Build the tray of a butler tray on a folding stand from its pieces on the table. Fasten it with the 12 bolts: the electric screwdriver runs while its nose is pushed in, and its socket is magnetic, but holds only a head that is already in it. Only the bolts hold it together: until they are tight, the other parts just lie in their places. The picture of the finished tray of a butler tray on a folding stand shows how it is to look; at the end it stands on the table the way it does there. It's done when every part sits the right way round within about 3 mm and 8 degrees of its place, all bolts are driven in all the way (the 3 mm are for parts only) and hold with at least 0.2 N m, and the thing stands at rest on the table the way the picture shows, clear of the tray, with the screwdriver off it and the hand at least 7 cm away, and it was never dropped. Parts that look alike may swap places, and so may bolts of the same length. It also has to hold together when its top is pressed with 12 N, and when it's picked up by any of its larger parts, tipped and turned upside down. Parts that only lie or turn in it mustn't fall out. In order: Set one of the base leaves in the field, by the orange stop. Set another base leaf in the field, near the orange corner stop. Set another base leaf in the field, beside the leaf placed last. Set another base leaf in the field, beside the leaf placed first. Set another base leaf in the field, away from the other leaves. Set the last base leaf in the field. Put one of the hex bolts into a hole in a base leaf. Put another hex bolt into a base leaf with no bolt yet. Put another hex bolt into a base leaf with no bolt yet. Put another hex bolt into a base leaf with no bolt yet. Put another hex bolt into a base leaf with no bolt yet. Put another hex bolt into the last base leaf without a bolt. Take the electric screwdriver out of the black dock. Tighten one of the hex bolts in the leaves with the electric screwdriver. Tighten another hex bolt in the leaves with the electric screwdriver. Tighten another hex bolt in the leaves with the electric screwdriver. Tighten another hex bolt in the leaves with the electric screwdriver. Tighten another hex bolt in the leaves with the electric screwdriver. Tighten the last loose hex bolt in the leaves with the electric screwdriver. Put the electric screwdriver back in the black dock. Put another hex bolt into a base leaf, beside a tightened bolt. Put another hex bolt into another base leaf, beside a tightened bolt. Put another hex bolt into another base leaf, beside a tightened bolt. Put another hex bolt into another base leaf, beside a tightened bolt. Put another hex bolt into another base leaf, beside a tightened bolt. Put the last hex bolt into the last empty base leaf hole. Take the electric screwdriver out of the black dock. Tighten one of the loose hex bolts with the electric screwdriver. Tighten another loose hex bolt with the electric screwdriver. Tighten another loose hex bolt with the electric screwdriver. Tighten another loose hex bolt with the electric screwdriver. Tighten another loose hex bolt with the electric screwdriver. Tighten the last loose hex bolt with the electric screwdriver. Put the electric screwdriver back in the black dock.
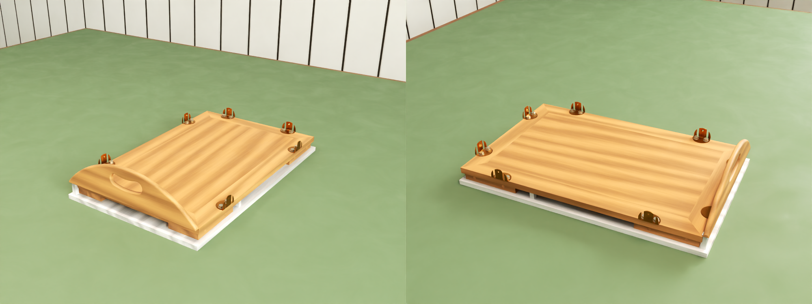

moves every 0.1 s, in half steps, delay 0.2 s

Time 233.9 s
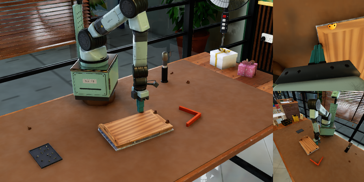C527 R501713608500600501550501413000e496573603

R503504492
hold
R502504497
hold
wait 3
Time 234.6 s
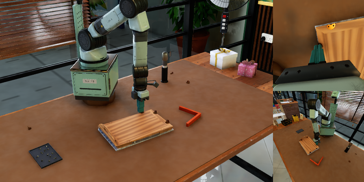C527 R501713607500600500550500413000e496573603

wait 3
R502502497
hold
hold
R501502498
hold
